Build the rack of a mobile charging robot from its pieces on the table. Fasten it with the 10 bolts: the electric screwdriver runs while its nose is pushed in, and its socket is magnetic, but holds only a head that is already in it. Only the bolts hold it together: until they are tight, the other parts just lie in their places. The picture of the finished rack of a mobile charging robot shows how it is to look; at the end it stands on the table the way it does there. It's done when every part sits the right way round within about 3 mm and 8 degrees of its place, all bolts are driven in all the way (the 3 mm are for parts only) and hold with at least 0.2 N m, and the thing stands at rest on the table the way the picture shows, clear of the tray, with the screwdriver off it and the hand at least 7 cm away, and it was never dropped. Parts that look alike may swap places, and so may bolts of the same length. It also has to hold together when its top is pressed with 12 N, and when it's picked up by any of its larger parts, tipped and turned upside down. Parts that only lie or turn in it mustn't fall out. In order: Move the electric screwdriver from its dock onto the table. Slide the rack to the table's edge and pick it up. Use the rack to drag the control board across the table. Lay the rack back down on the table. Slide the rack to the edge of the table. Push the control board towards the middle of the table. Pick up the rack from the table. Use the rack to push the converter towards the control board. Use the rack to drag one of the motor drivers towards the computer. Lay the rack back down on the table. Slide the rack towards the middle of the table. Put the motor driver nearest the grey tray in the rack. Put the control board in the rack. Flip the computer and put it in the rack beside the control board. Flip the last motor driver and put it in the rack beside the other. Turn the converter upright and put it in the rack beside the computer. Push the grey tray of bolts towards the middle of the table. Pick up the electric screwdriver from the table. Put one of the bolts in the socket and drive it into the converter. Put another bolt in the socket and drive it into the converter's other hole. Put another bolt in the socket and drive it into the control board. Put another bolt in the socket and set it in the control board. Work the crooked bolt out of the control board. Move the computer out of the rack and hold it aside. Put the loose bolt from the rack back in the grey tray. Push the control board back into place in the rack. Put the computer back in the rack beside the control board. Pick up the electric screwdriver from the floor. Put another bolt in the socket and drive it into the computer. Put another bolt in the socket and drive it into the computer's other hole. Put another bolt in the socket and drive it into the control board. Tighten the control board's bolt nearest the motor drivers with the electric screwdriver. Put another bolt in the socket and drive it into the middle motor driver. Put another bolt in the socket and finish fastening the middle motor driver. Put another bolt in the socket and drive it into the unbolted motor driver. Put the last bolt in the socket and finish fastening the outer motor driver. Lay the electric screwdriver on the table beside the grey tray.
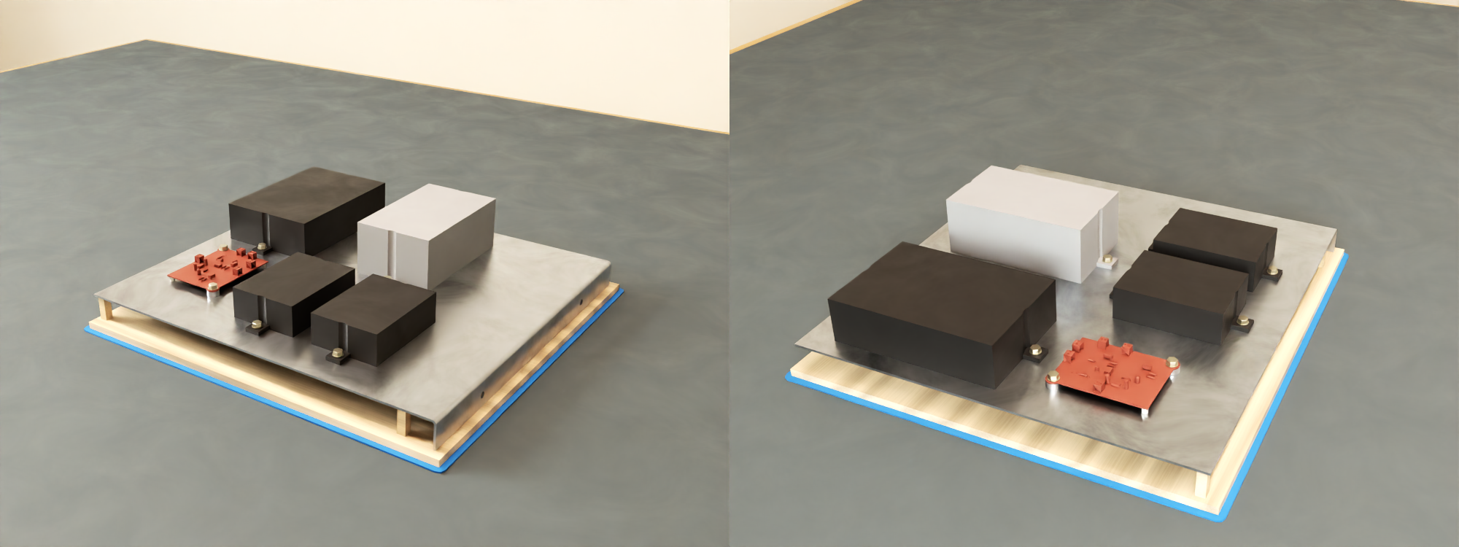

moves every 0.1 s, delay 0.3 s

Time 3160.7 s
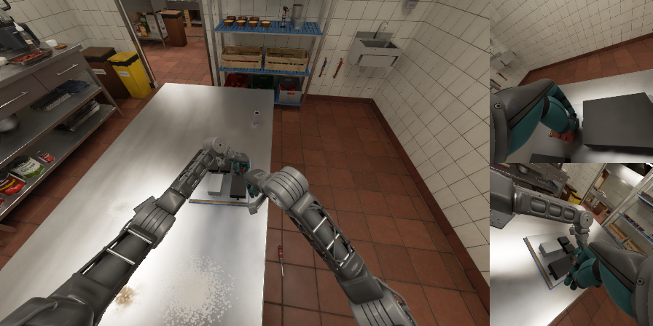C553 R508630316498600499455500590000t514565613i520539620m505537618r490543555e576625240 L497672367504599487406499466002t516466624i516440624m506457570r490459562e434623288 E519552

hold
hold
hold
hold
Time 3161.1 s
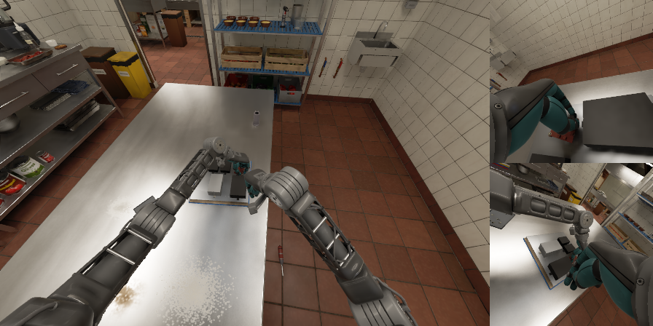C553 R508630316498600499455500590000t514565613i520539620m505537618r490543555e576625240 L497672367504599487406499466002t516466624i516440624m506457570r490459562e434623288 E519552

hold
hold
hold
hold
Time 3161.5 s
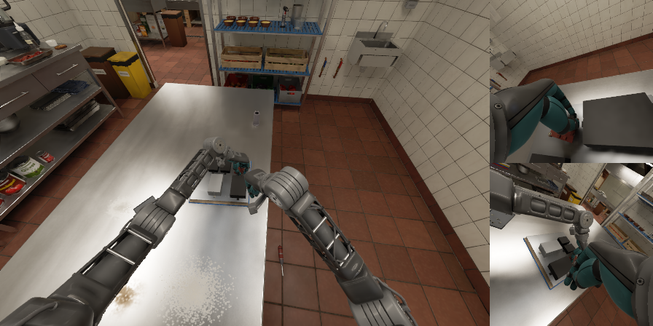C553 R508630316498600499455500590000t514565613i520539620m505537618r490543555e576625240 L497672367504599487406499466002t516466624i516440624m506457570r490459562e434623288 E519552

hold
hold
hold
hold
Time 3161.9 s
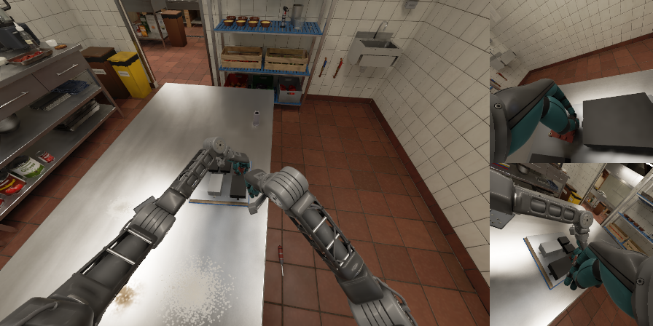C553 R508630316498600499455500590000t514565613i520539620m505537618r490543555e576625240 L497672367504599487406499466002t516466624i516440624m506457570r490459562e434623288 E519552

hold
hold
hold
hold
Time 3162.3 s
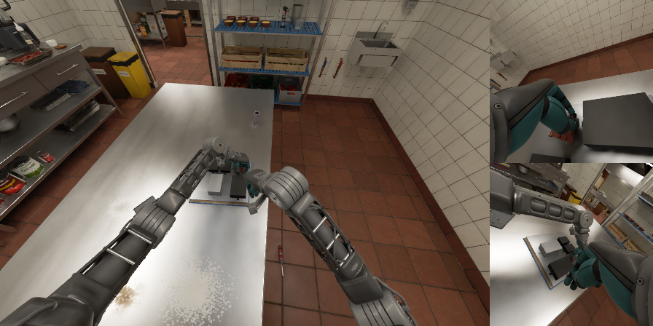C553 R508630316498600499455500590000t514565613i520539620m505537618r490543555e576625240 L497672367504599487406499466002t516466624i516440624m506457570r490459562e434623288 E519552

hold
hold
hold
hold
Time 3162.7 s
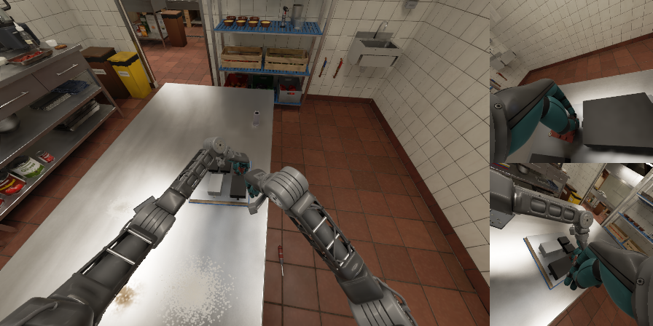C553 R508630316498600499455500590000t514565613i520539620m505537618r490543555e576625240 L497672367504599487406499466002t516466624i516440624m506457570r490459562e434623288 E519552

hold
hold
hold
hold
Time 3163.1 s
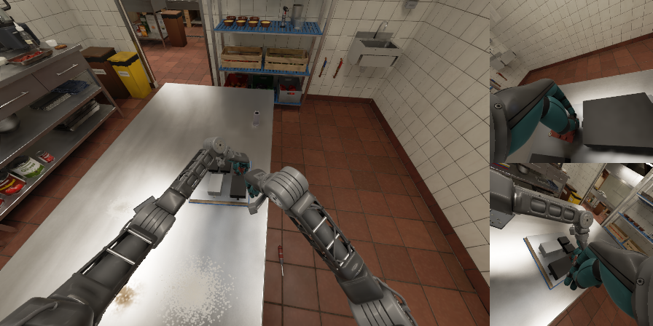C553 R508630316498600499455500590000t514565613i520539620m505537618r490543555e576625240 L497672367504599487406499466002t516466624i516440624m506457570r490459562e434623288 E519552

hold
hold
hold
hold
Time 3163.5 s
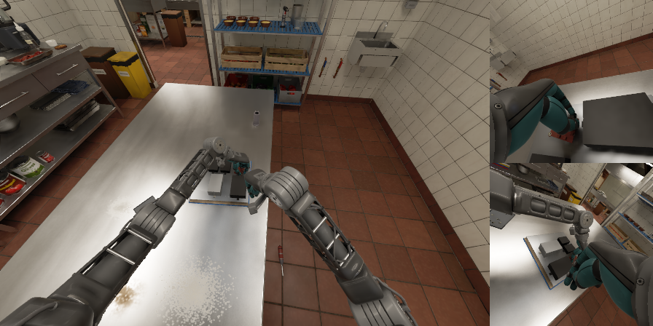C553 R508630316498600499455500590000t514565613i520539620m505537618r490543555e576625240 L497672367504599487406499466002t516466624i516440624m506457570r490459562e434623288 E519552

hold
hold
hold
hold
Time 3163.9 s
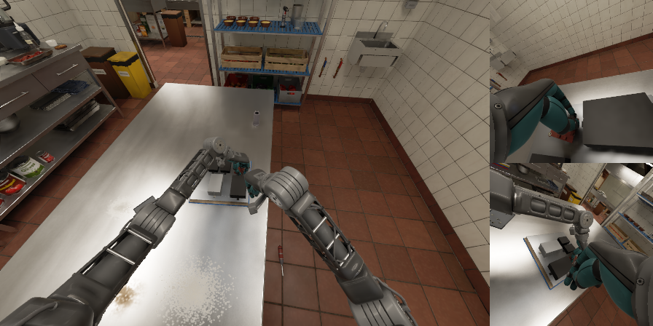C553 R508630316498600499455500590000t514565613i520539620m505537618r490543555e576625240 L497672367504599487406499466002t516466624i516440624m506457570r490459562e434623288 E519552

hold
hold
hold
hold
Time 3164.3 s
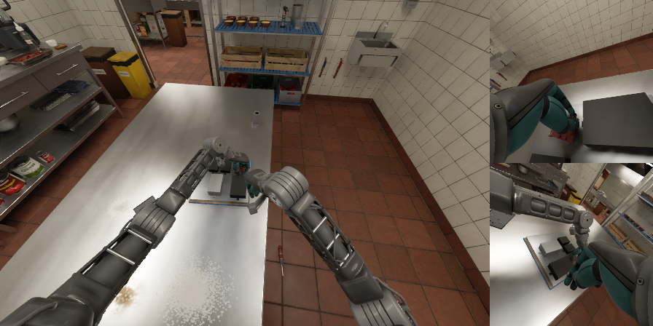C553 R508630316498600499455500590000t514565613i520539620m505537618r490543555e576625240 L497672367504599487406499466002t516466624i516440624m506457570r490459562e434623288 E519552

hold
hold
hold
hold
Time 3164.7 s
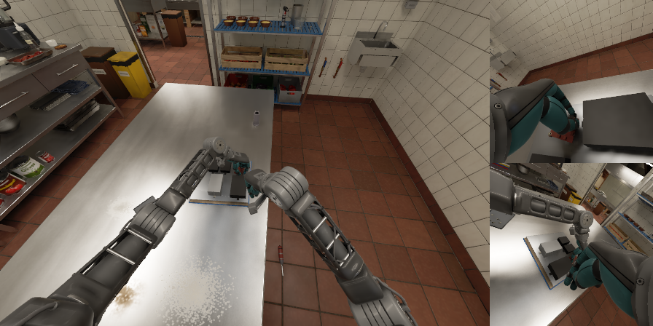C553 R508630316498600499455500590000t514565613i520539620m505537618r490543555e576625240 L497672367504599487406499466002t516466624i516440624m506457570r490459562e434623288 E519552

hold
hold
hold
hold
